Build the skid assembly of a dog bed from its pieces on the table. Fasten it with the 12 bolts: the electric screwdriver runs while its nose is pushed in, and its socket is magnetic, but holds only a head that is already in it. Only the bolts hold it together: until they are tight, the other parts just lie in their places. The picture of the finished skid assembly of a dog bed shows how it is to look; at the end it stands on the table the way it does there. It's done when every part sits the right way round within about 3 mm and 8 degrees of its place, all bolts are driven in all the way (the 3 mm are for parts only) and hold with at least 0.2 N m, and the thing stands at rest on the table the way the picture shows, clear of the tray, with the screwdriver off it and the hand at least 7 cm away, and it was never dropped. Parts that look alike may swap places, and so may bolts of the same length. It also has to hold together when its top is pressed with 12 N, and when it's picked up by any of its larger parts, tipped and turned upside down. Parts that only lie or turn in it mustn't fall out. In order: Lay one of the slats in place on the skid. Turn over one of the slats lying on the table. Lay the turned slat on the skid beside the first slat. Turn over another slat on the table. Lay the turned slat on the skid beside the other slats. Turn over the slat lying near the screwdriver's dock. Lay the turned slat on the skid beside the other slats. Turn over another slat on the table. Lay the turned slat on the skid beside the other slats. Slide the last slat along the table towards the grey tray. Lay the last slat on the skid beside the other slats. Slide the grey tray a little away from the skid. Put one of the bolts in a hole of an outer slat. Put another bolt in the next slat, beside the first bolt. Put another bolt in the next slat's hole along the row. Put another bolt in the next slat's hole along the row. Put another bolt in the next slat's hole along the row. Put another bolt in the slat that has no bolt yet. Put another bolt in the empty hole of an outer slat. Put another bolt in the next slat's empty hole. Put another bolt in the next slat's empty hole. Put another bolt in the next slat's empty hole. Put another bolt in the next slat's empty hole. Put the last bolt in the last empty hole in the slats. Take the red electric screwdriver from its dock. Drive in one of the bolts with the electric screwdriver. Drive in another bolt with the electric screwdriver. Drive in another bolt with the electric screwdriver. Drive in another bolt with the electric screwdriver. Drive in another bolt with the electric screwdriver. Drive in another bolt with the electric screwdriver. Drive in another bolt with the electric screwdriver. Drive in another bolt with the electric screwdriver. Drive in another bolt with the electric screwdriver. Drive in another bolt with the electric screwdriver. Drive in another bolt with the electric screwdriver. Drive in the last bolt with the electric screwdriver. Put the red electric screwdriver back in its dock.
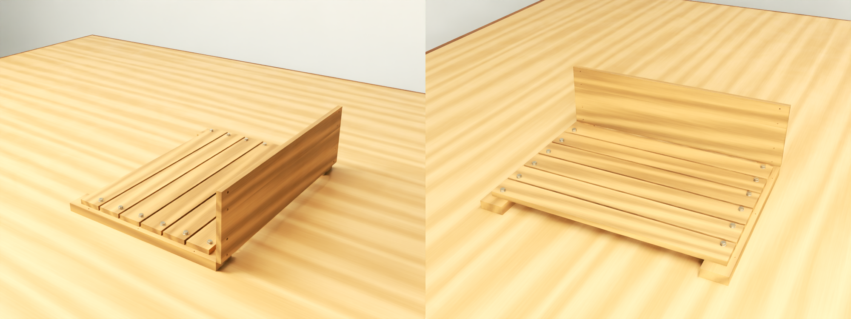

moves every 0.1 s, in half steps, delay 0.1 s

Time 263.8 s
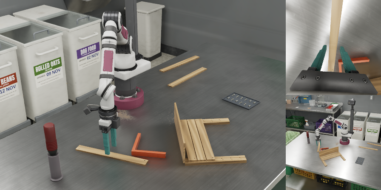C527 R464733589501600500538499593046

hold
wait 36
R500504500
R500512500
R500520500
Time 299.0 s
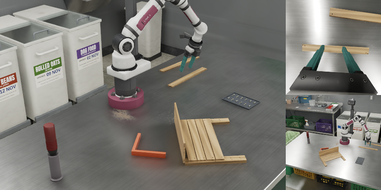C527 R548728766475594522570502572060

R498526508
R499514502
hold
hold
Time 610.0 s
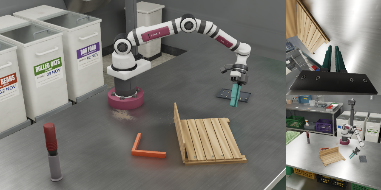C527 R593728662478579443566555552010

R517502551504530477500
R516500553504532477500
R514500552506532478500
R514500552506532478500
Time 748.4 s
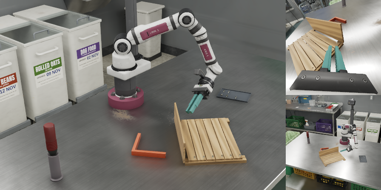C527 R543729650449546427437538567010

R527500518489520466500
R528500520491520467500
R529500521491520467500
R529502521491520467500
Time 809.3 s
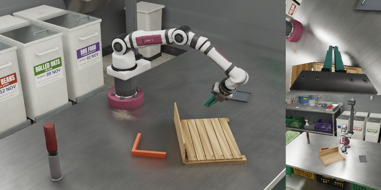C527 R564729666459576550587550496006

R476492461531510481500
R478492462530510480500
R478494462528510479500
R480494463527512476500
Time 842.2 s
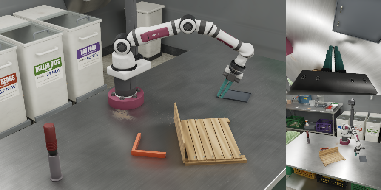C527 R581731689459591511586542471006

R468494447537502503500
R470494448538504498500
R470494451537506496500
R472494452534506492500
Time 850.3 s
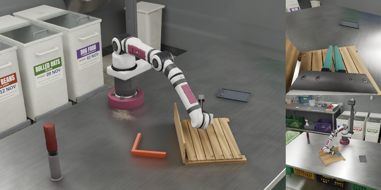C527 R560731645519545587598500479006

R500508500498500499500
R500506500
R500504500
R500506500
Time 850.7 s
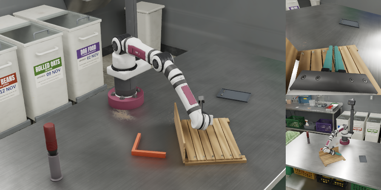C527 R560733645519545587598499479006

R500506500
R500506500
hold
hold
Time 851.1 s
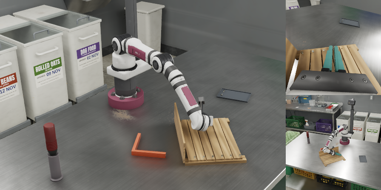C527 R560734645519545587598499479006

hold
hold
hold
hold
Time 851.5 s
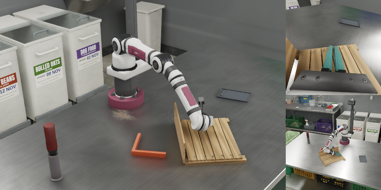C527 R560734645519545587598499479006

hold
hold
hold
hold
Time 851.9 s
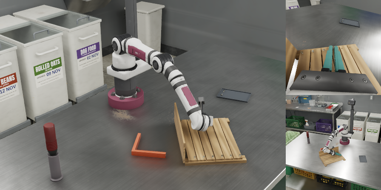C527 R560734645519545587598499479006

hold
hold
hold
hold
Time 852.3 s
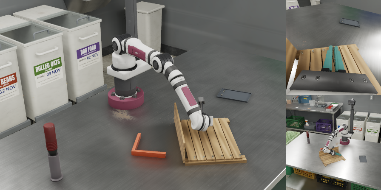C527 R560734645519545587598499479006

hold
hold
hold
hold
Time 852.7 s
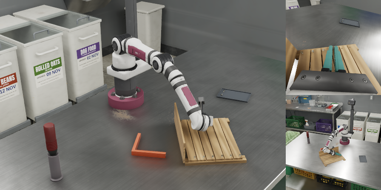C527 R560734645519545587598499479006

hold
hold
hold
hold
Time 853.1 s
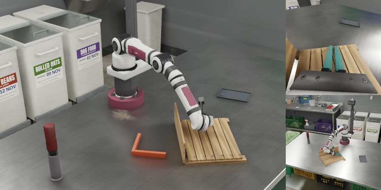C527 R560734645519545587598499479006

hold
hold
hold
hold
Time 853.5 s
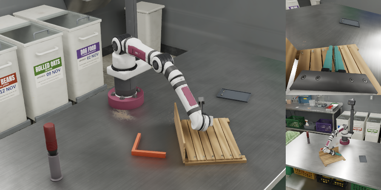C527 R560734645519545587598499479006

hold
hold
hold
hold
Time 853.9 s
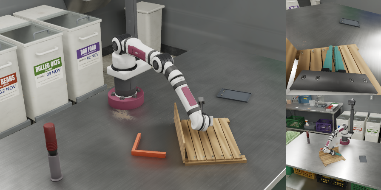C527 R560734645519545587598499479006

hold
hold
hold
hold
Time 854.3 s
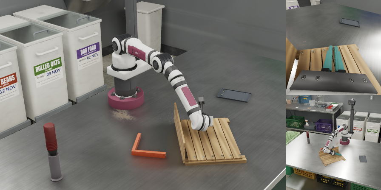C527 R560734645519545587598499479006

hold
hold
hold
hold
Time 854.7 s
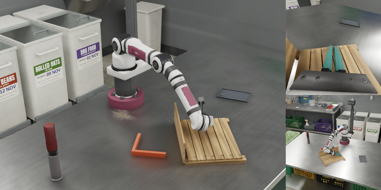C527 R560734645519545587598499479006

hold
R500500500500500500514
R500500500500500500504
R499494497
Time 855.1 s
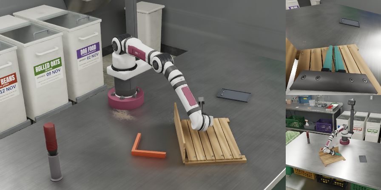C527 R560734645519545587598499479006

R497478489499500502500
R499470493496496507500
R506476515493492517500
R513488535490488526500
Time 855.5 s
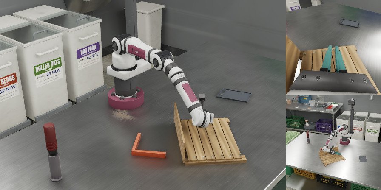C527 R560730644516548586598502481010

R517496547487488532500
R518500549484488532500
R517500551482488531500
R517500551480488528500
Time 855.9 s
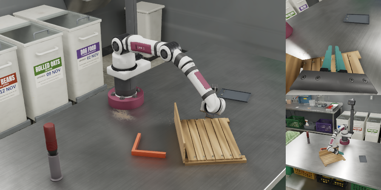C527 R563729653497558581597523488010

R515502550478488527500
R516500548475488525500
R518500549473490524500
R520500550471492523500
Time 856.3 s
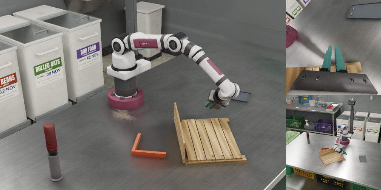C527 R566729664478569569592539491010

R518500549469492519500
R519500552466492515500
R522500554465492513500
R525500553466494508500
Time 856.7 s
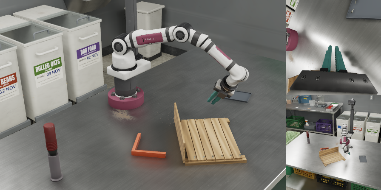C527 R570729674464579550586549486010

R525500553465494505500
R527498554464496503500
R529498558464498498500
R533498560463500493500
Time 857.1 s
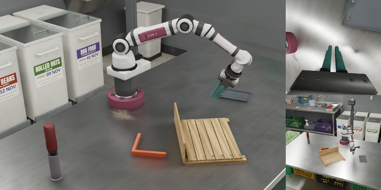C527 R575729686459587526585547476010

R533498563465500489500
R535498564466502487500
R539498566469504482500
R541496569469506478500
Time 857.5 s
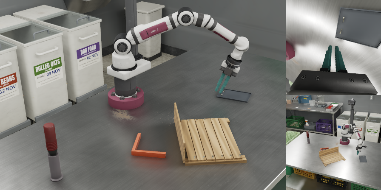C527 R582729699465594502588533465010

R542496572474506474500
R539496573477506471500
R534498570484506472500
R526506556488506477500
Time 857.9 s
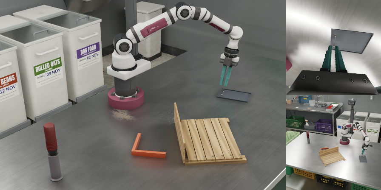C527 R590728714483597484590509457010

R512520527
R502526505
R499516497501500498500
hold
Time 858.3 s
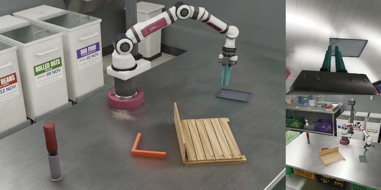C527 R592731719489598481589501455010

R500500500
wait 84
R501502498
R499506497
R497510494
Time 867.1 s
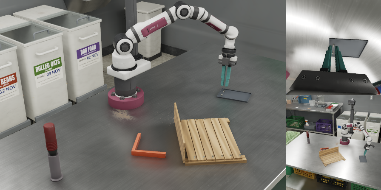C527 R593732719490598481589500455010

R495516493
R498520492
R497520494
R499518493
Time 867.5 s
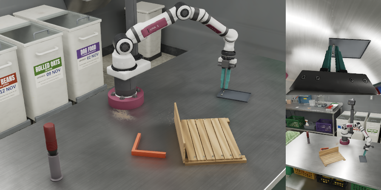C527 R592735717490598481589500455010

R506512494
R510504494
R509500496
R506500497
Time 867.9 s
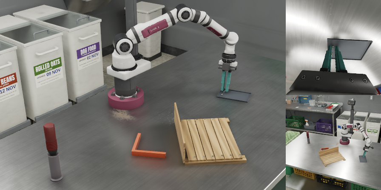C527 R593737716490598481589500455010

hold
hold
hold
hold
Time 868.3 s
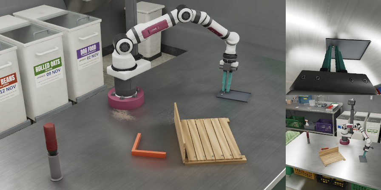C527 R594737715490598481589500455010

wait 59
R500500500500502500500
R502500501499508502500
R501500503499516502500
R501500503500522500500
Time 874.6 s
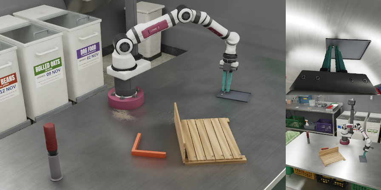C527 R594737716489598481588501453010

R499500502500522500500
R501500503500522500500
R500500504500520500500
R501500503500514500500
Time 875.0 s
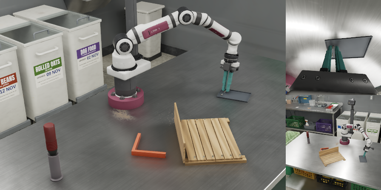C527 R593737716486597483580501440010

R499502502500508500500
R500506500
R500508500500502500490
hold
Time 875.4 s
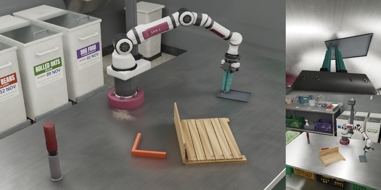C527 R593738717485597484575501434010

hold
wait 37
R500500500
R501486498
R497470494502498501500
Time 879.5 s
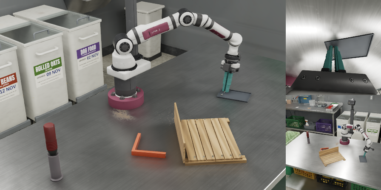C527 R593738717485597484575501434006

R488470473508498509500
R476482449517496519500
R470490435524494523500
R467494433529494521500
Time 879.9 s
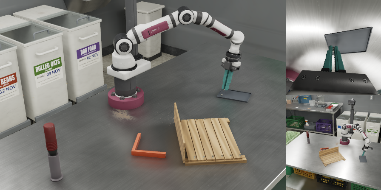C527 R591733711479597490576509435006

R466496435533494519500
R468496436535494515500
R470496439535496511500
R471494442535498506500
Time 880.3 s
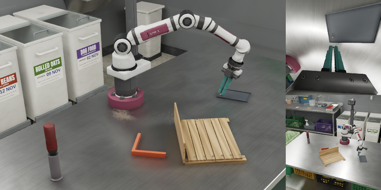C527 R584732698467594511576533444006

R472494445537498503500
R475494447538500498500
R477494448537500496500
R479494447535502490500
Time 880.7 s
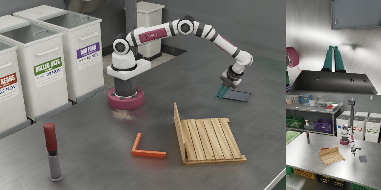C527 R579731686466587536576548456006

R480494450535504487500
R482494451534504485500
R484492452531504481500
R484492452530506480500
